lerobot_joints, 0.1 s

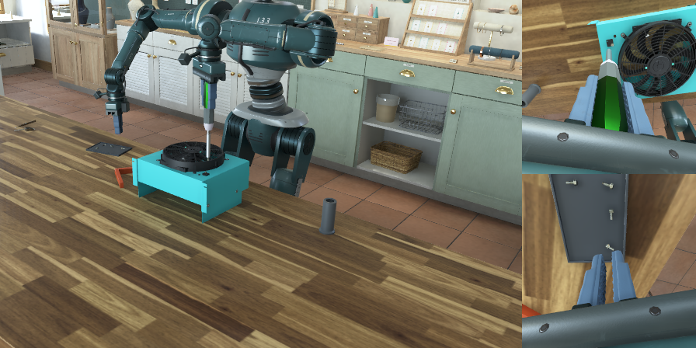R joints 47 90 -87 103 -97 49 76, 292 -482 79, 1 5 -100, -88 -47 -3, 10. L joints 99 35 -91 90 -82 95 34, 497 157 354, -1 0 -100, -37 -93 1, 27. Torso joints 479. Base. Camera 1639 1157 770, -75 -53 -38, -59 80 5
{"right_j1.pos": 46.6, "right_j2.pos": 90.0, "right_j3.pos": -87.3, "right_j4.pos": 102.7, "right_j5.pos": -97.3, "right_j6.pos": 49.4, "right_j7.pos": 76.3, "right_grip.pos": 9, "left_j1.pos": 99.3, "left_j2.pos": 35.1, "left_j3.pos": -90.8, "left_j4.pos": 90.2, "left_j5.pos": -82.3, "left_j6.pos": 94.5, "left_j7.pos": 33.8, "left_grip.pos": 25, "t1.pos": 478.5, "forward.pos": 0.0, "left.pos": 0.0, "turn_left.pos": 0.0}

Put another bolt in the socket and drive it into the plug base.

{"right_j1.pos": 44.9, "right_j2.pos": 88.1, "right_j3.pos": -88.4, "right_j4.pos": 100.6, "right_j5.pos": -101.4, "right_j6.pos": 47.9, "right_j7.pos": 84.2, "right_grip.pos": 9, "left_j1.pos": 98.3, "left_j2.pos": 35.8, "left_j3.pos": -92.1, "left_j4.pos": 90.4, "left_j5.pos": -83.2, "left_j6.pos": 92.9, "left_j7.pos": 34.2, "left_grip.pos": 0, "t1.pos": 477.3, "forward.pos": 0.0, "left.pos": 0.2, "turn_left.pos": 0.0}
